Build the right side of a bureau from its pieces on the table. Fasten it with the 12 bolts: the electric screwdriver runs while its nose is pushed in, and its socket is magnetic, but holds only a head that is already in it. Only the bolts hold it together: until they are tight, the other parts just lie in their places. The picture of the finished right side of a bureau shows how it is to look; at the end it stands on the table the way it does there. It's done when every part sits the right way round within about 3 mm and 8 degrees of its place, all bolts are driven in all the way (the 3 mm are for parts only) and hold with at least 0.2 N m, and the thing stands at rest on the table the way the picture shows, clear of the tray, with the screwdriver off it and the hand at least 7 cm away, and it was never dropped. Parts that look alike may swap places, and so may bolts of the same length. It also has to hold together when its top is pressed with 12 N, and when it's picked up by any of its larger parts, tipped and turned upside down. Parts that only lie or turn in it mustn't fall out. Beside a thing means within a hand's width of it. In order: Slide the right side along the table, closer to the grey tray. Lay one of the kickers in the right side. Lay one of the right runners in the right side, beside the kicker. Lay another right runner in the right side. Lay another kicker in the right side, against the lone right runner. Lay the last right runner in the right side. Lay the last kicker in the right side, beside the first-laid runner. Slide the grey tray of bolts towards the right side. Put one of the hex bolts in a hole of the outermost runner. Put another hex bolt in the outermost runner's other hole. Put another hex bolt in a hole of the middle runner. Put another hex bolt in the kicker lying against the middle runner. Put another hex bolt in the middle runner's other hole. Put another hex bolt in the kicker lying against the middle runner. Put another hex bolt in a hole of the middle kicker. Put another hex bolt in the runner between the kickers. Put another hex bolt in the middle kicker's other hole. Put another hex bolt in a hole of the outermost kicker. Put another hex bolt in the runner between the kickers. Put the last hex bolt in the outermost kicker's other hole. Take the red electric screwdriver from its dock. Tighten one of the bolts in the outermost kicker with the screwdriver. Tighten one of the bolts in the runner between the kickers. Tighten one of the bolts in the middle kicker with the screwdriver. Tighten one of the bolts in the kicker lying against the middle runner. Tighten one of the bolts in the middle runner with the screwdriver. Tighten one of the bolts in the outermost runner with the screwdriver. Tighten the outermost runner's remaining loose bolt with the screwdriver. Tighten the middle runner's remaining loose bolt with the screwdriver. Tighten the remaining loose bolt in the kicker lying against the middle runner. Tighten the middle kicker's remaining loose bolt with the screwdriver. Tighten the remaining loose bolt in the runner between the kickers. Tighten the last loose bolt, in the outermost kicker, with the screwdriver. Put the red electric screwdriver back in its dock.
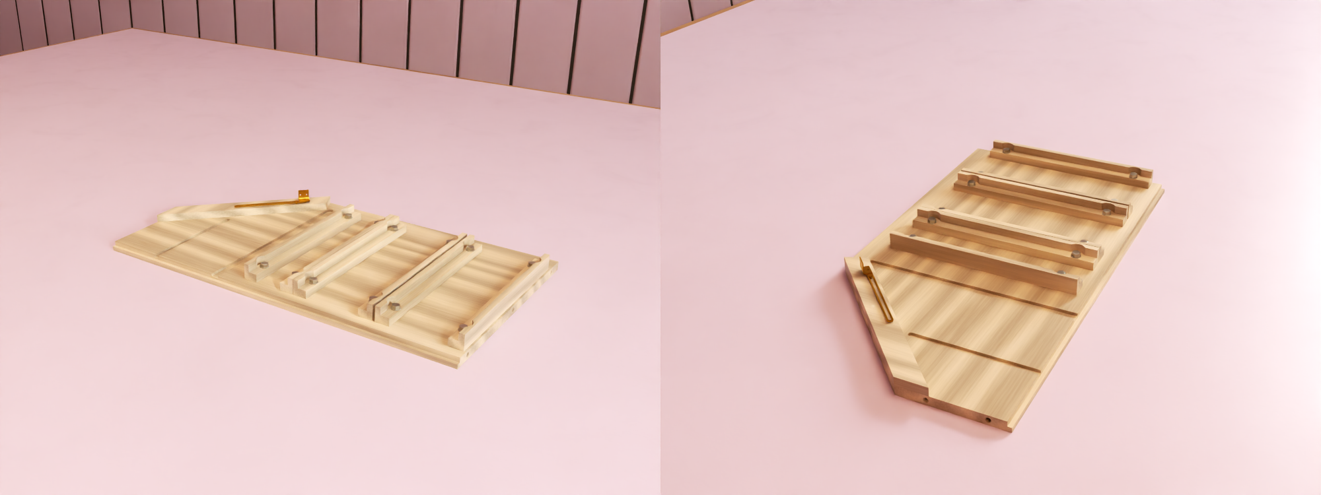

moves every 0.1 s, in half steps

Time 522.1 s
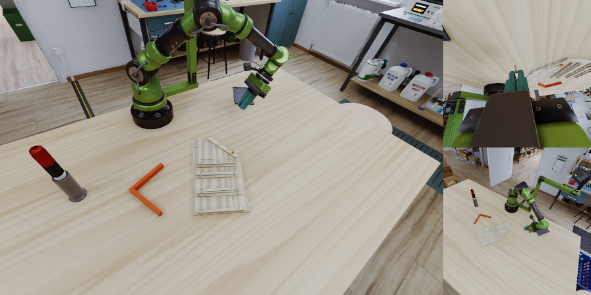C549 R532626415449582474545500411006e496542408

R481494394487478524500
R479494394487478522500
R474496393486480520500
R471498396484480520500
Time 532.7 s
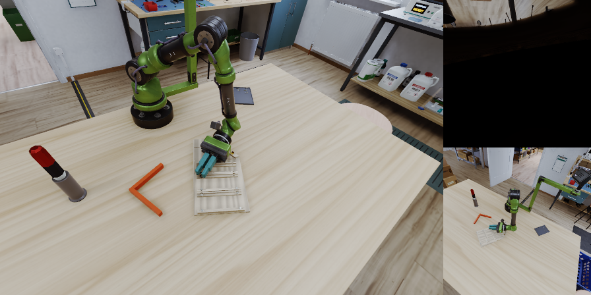C549 R495639342453522414588500452020e499552395

hold
hold
hold
R500500500500500500506
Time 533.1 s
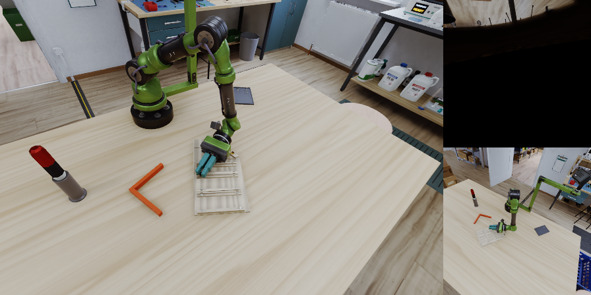C549 R495639342453522414588500452011e499552395

R500494500
R498486500500500500511
R496482501
R496486501
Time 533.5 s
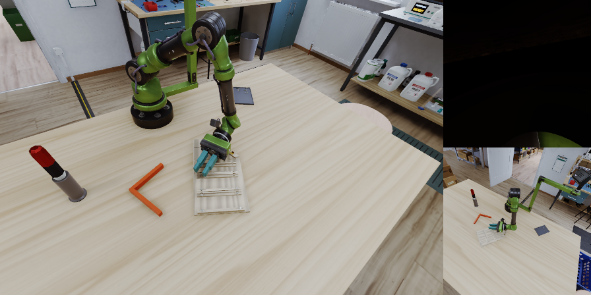C549 R494637342454522414588500452023e498550395

R498492500
hold
hold
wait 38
R506494507502496500500
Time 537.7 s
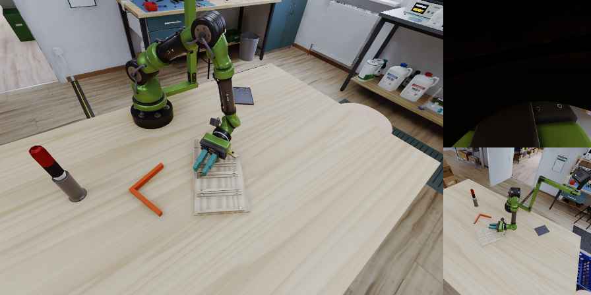C549 R494636342453522414588500452022e498549395

R514486515506488499500
R528480532513478495500
R547476552521464493500
R561474568525456494500
